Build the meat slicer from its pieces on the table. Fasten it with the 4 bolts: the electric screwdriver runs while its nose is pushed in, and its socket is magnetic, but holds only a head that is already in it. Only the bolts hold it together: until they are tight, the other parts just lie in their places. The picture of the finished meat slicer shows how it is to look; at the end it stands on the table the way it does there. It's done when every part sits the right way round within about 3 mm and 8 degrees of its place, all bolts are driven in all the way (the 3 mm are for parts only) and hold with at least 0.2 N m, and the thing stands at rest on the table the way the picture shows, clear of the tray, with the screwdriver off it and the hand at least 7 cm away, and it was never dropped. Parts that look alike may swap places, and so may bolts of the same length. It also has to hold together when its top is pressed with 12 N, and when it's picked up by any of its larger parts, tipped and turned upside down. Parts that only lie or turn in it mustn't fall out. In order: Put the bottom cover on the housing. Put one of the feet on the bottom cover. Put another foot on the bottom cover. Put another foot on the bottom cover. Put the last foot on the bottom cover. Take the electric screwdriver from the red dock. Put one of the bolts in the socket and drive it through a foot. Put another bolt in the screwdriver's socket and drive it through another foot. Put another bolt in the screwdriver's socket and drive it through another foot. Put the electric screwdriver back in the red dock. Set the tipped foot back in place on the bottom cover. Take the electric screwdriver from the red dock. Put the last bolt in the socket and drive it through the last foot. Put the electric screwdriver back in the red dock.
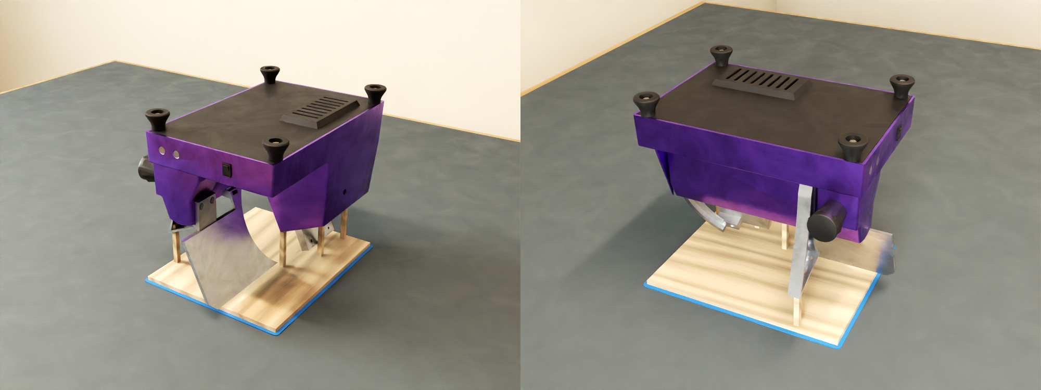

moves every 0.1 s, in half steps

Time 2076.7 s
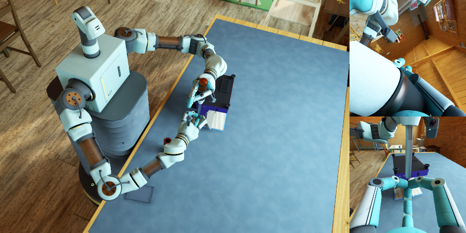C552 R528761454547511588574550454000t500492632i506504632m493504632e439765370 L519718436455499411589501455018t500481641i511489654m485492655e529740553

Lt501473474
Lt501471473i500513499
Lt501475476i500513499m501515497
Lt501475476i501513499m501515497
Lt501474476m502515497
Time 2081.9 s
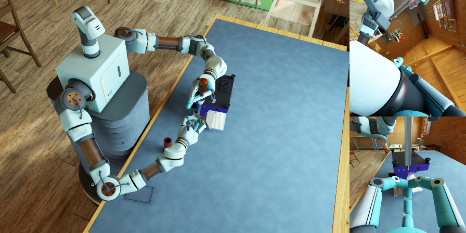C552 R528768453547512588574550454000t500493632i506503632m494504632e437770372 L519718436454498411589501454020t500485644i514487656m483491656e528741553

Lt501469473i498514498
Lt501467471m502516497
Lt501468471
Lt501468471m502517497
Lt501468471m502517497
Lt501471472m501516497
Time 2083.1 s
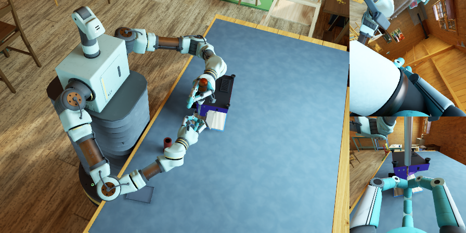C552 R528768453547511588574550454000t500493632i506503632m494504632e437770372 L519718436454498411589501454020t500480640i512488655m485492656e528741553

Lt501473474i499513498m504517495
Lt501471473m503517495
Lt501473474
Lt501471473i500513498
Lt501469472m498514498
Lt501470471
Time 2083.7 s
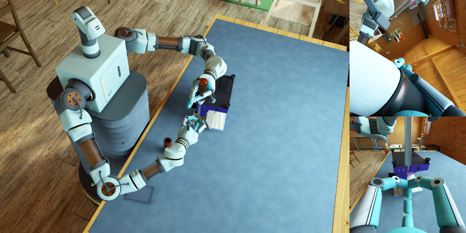C552 R528768453547511588574550454000t500493632i506503632m494504632e437770372 L519718436454498411589501454014t500485644i511489655m488494654e528741553

Lt501468471m497514498
Lt501469471i499513498
Lt501471472m498514498
Lt501471472
Lt501470471i500512499
Lt501471471
Lt501472472i501512499m499515498
Lt501473473
Lt501474474
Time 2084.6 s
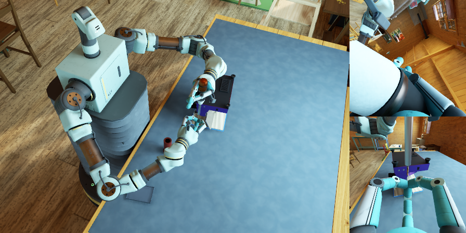C552 R528768453547511588574550454000t500493632i506503632m494504632e437770372 L519718436454498411589501454026t500477638i514487656m482490656e528741553

Lt501475475
Lt501475475m503517496
Lt501474475i498513498
Lt501475475m503517496
Lt501474475i498514498
Lt501473474
Lt501475476
Lt501475477i498514498
Lt501475477i498514498m500515497
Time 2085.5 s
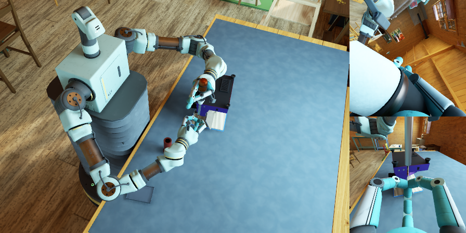C552 R528768453547511588574550454000t500493632i506503632m494504632e437770372 L519718436454498411589501454021t500481641i515486656m485492655e528741553

Lt501473475
Lt501470474m499515497
Lt501471474
Lt501470473m499515498
Lt501470473i497515497m498514498
Lt501470472
Lt501469472i496515497m500515497
Lt501470472i497515497
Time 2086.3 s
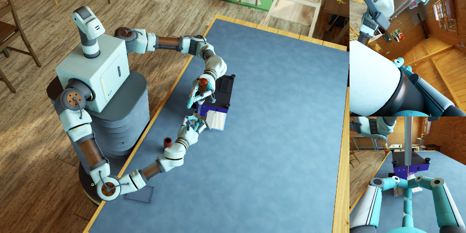C552 R528768453547511588574550454000t500493632i506503632m494504632e437770372 L519718436454498411589501454019t500482642i512488655m485492655e528741553

Lt501471473
Lt501472473
Lt501471473
Lt501470471m498514498
Lt501469471
Lt501470471i499513498
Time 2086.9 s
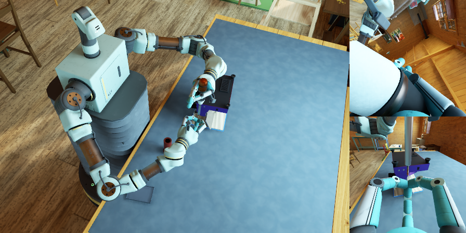C552 R528768453547511588574550454000t500493632i506503632m494504632e437770372 L519718436454498411589501454020t500479640i511489655m485492655e528741553

Lt501473473
Lt501473473i500513498
Lt501475475i500513498
Lt501475475
Lt501476476
Lt501476476
Lt501476476
Lt501476477i501512499
Lt501477478
Lt501477478i501512499m500515498
Lt501475477i501512499
Lt501476478
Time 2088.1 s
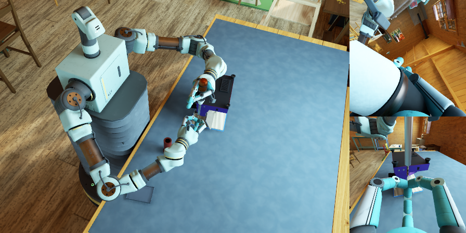C552 R528768453547511588574550454000t500493632i506503632m494504632e437770372 L519718436454498411589501454025t500481641i514487656m480489657e528741553

Lt501475477m501516497
Lt501474477
Lt501474476m504517497
Lt501473476i498514498m505518496
Lt501472475m505518496
Lt501473476i497514498m503517496
Lt501473475m503517496
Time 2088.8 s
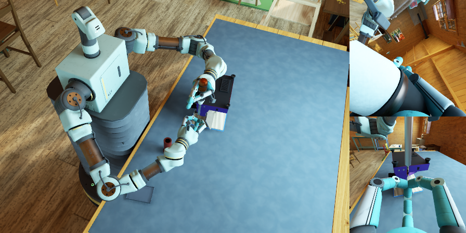C552 R528768453547511588574550454000t500493632i506503632m494504632e437770372 L519718436454498411589501454021t500483643i516486656m484492656e528741553

Lt501472475i496515497m503517496
Lt501472474i495516496m502516496
Lt501472475
Lt501472474i498514497
Lt501473475i498513497
Lt501471474i498514497m498514498
Lt501474475
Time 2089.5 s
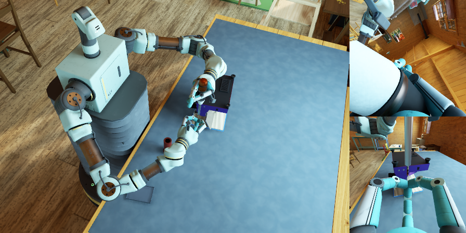C552 R528768453547511588574550454000t500493632i506503632m494504632e437770372 L519718436454498411589501454015t500481641i509490653m488494654e528741553

Lt501473475m498514498
Lt501472474i500512499
Lt501474475
Lt501473475i501512499m499515498
Lt501473475i502511499
Lt501475476i502511499
Lt501472474i502511499m500515497
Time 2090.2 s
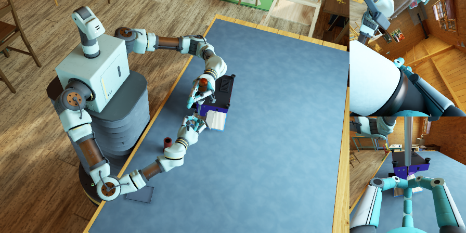C552 R528768453547511588574550454000t500493632i506503632m494504632e437770372 L519718436454498411589501454021t500482642i512488655m482491656e528741553

Lt501471473m500515497
Lt501475476i501511499m501516497
Lt501475477m502516497
Lt501476477
Lt501474476
Lt501472474
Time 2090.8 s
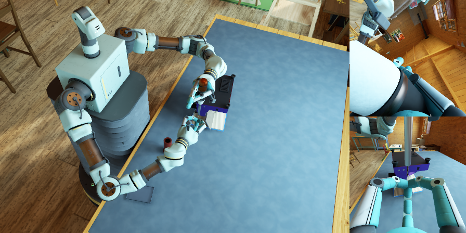C552 R528768453547511588574550454000t500493632i506503632m494504632e437770372 L519718436454498411589501454022t500481641i513487655m483491656e528741553

Lt501474475i500513499m502516496
Lt501472474
Lt501475476m502516496
Lt501476477
Lt501476478i495516497m499514498
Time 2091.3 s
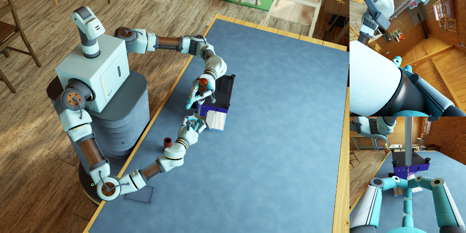C552 R528768453547511588574550454000t500493632i506503632m494504632e437770372 L519718436454498411589501454024t500478639i518485657m487494654e528741553

Lt501476478m498514498
Lt501475477
Lt501471475i497515497
Lt501471475i498514498
Lt501472474
Lt501469473i499514498m499515498
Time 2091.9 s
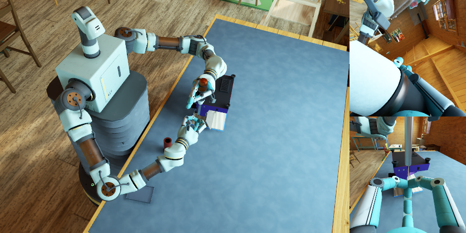C552 R528768453547511588574550454000t500493632i506503632m494504632e437770372 L519718436454498411589501454020t500481641i514487656m485492655e528741553

Lt501471474i498514498
Lt501472474m500515497
Lt501470473
Lt501472474i498514498
Lt501471473
Lt501470472
Lt501470472i498515497
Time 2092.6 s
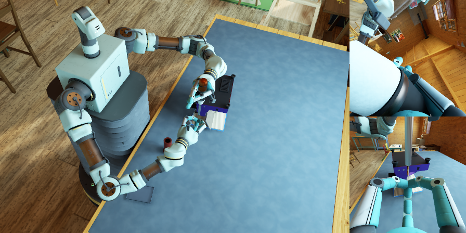C552 R528768453547511588574550454000t500493632i506503632m494504632e437770372 L519718436454498411589501454023t500478639i515486656m486493655e528741553

Lt502472473
Lt501474475i497515496
Lt501473474i498515497
Lt502472473
Lt502473474
Lt502474475
Lt501474476i501513499m498514498
Lt501475476
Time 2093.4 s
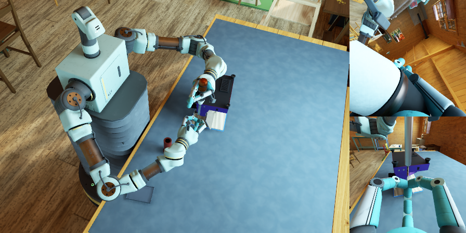C552 R528768453547511588574550454000t500493632i506503632m494504632e437770372 L519718436454498411589501454017t500483643i511489655m485492655e528741553

Lt502472474i501513499
Lt501470473
Lt502472474
Lt502470472
Lt502470472
Lt502470472
Lt502472473
Lt502474475
Lt502473474
Lt502472473i498515497
Lt502473474
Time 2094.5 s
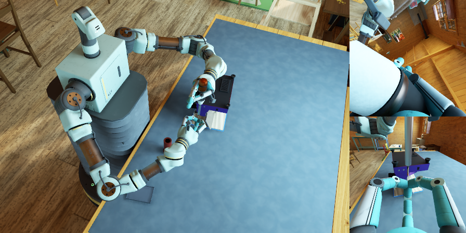C552 R528768453547511588574550454000t500493632i506503632m494504632e437770372 L519718436454498411589501454021t500479640i512488655m484492655e528741553

Lt502474475m500515498
Lt502472473
Lt502473474i500514498
Lt502473474i501513499
Lt502474475m505518496
Lt502474475i501513498
Lt502473475m505518496
Lt502474476m503517496
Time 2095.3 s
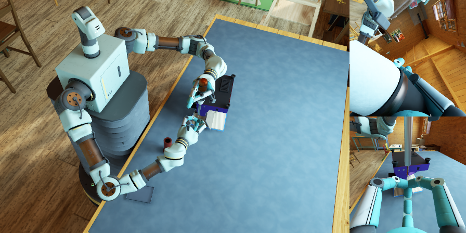C552 R528768453547511588574550454000t500493632i506503632m494504632e437770372 L519718436454498411589501454021t500480640i512488655m483491656e528741553

Lt502473474i499514498
Lt502470473i501513499m501516497
Lt502471473m501516497
Lt502473474
Lt502473474m502516496
Lt502475476
Lt502475477
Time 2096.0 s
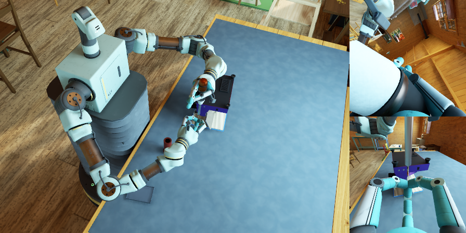C552 R528768453547511588574550454000t500493632i506503632m494504632e437770372 L519718436454498411589501454020t500480640i513488655m487493655e528741553

Lt502474475m500515497
Lt502472474m499514498
R496498498i496499498m503498498 L496492500t502471473m498514498
R493498495t500500499i499500499m501499500 L496488502t502473474m499515497
R487498489500500504500t500495501i504503500m496502501 L497480508502498498500t502473474m499515497
R481498486503500512500t500494501i505504500m495503501 L500472518502494498500t502475477
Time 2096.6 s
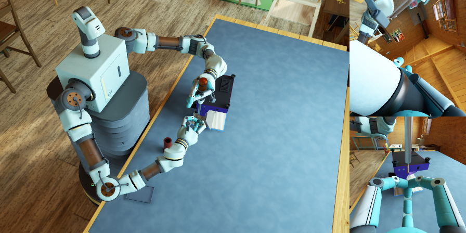C552 R528768452547512588574550454000t500492632i507503632m493503632e436770371 L519717436454498411589501454021t500477638i513488655m486493655e529741553

R475496490504502528500t500494501i506504501m494504501 L503464534504490498500t502476477m498514498
R470492501506504548500t500496500i504502500 L507462552504486498500t502475476
R469488517510506567500i502501500e515426465 L510466567504480498500t502472474i498514498m498514498
R467486531511510583500 L513476581504478498500t502474475
R468484543512514595500 L516484587504476498500t502476477m499514498
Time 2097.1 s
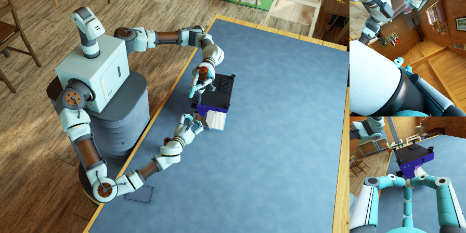C552 R522767453543522587551574456013t500485633i513507632m487507633e437759365 L522711446465500407593501465023t500478638i514487656m485492655e527735566

R468484547511520601500 L518490587502476498500t502476477i498514498
R470486549511524603500 L519496583500478500500t502476478i498514498
R470486549509528606500 L516504573500480500500t502477478i497515497
R468484549507532606500 L513510559500484500500t502475477
R468482551504538608500 L508520539500488500500t502474476
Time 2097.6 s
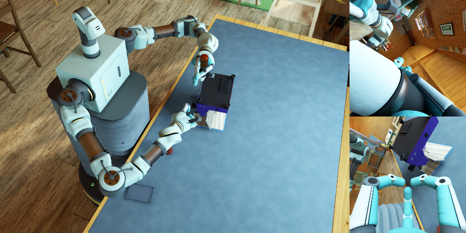C552 R516765463533544584482590460013t500485633i513507632m487508633e447738364 L526711462479500402598501479022t500480640i512488655m483491656e519734584

R467482553502544608500e563388535 L504528522t502474476m502516497
R467482555497548607500 L501532510t502473476
R465482555495552607500 L498530504t502474477
R465484555491556603500 L496526500t502472475m502516497
R463486556489560601500 L494520499t502469473m503517496
